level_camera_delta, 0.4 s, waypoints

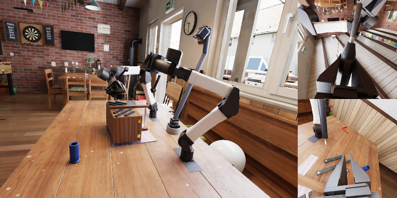R -131 180 873, 42 39 -82, -59 -56 -58, 14. L -26 47 886, -64 -17 75, -71 -24 -67, 34. Camera 483, 2 24 97, 100 -7 0

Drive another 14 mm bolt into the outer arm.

R464521439467497538500 L450552452505460469489
